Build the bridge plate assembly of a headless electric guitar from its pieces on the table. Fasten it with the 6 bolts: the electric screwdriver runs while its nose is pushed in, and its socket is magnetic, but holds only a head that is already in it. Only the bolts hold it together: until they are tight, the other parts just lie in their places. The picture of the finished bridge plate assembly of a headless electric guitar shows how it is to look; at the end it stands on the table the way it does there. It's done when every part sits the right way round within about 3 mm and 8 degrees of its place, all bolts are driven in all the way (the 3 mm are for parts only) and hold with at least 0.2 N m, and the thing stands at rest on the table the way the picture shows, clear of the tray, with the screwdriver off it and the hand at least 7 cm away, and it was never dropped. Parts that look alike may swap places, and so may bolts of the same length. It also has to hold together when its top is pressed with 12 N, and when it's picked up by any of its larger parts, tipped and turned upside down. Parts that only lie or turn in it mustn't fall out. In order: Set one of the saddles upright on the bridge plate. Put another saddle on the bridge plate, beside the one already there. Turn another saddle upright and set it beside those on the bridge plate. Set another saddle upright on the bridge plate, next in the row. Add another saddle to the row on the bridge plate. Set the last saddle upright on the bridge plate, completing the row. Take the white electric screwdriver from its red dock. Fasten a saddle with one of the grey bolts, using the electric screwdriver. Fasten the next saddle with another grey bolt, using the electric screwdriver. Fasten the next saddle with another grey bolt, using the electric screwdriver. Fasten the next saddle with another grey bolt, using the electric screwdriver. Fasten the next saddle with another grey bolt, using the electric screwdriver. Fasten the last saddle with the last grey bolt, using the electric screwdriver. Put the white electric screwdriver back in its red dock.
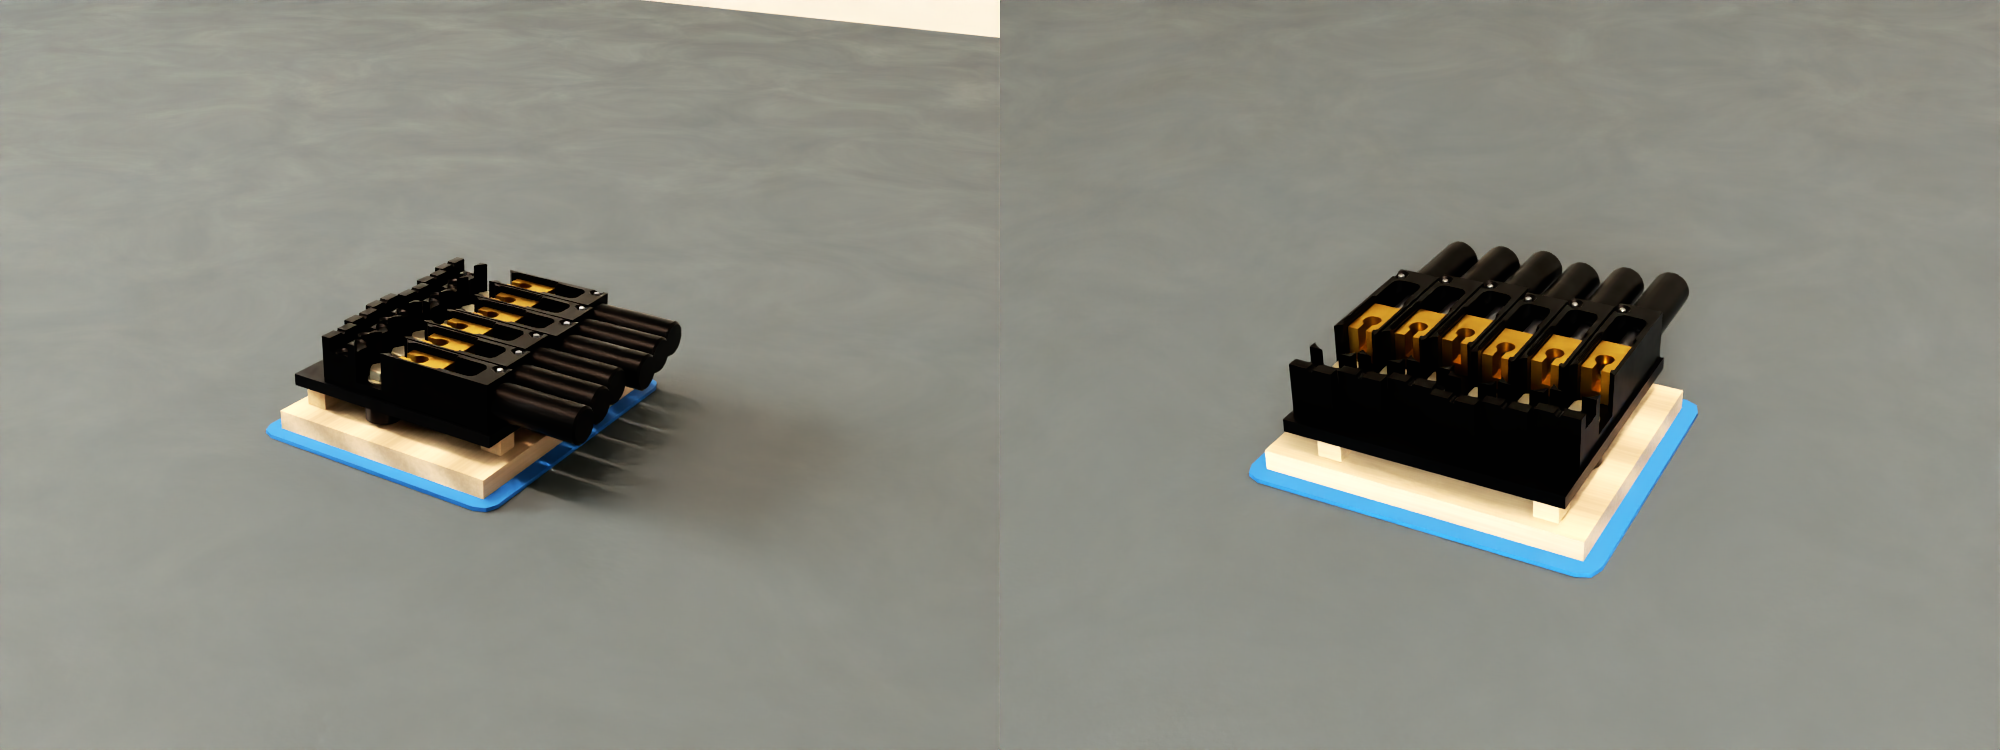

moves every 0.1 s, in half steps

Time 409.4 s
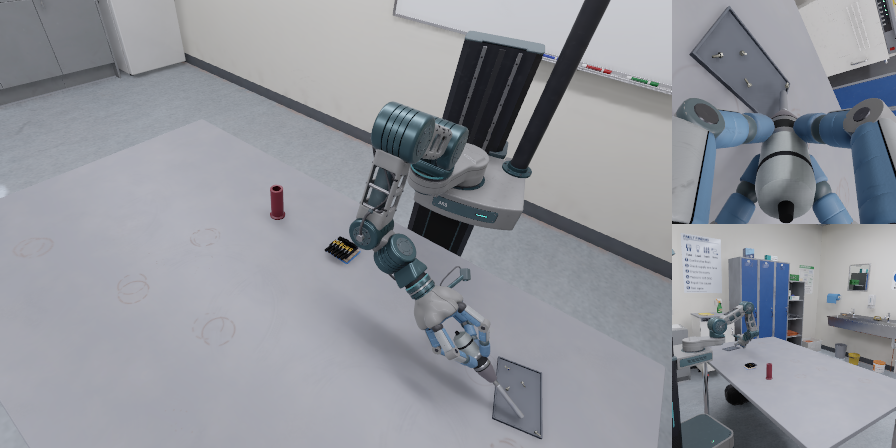C542 R585676349564544437445470422028t500476655i524500655m500523654r476500655e539587411

R504500496i465503476r536503474
R507500493i465503476r536503474
R507500493i465503476r536503474
R507502493i465503476r536503474
R507502493i465503476r536503474
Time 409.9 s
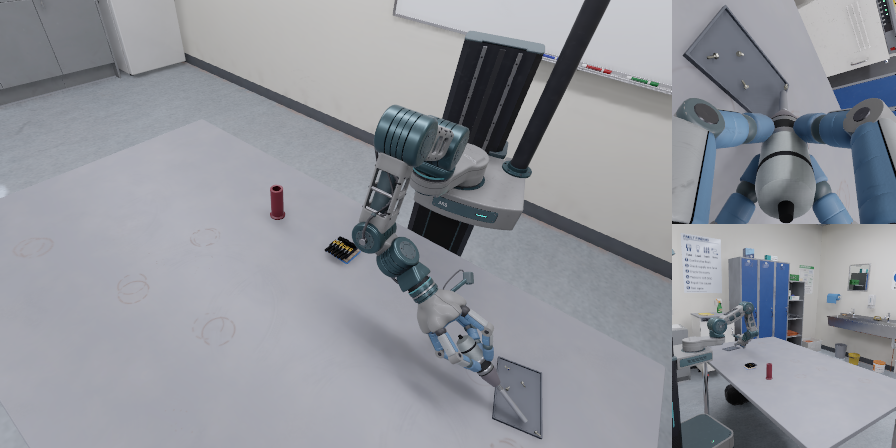C542 R586677346564544437445470422028t500476655i524500655m500523654r476500655e540588410

R508502491i465503476r536503474
R508502491i465503476r536503474
R507502493i465503476r536503474
R505500494i465503476r536503474
R507500493i465503476r536503474
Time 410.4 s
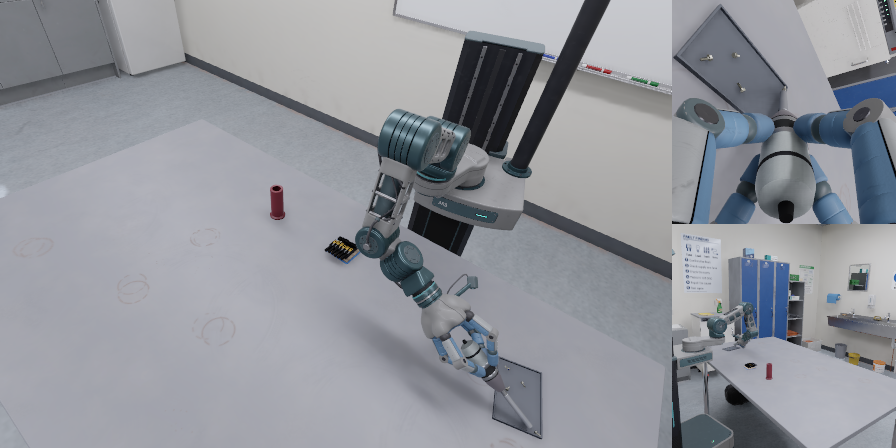C542 R588678345564544438445470422028t500476655i524500655m500523654r476500655e542589408

R507502493i465503476r536503474
R505502494i465503476r536503474
R504502496i465503476r536503474
R503500497i465503476r536503474
R503500497i465503476r536503474
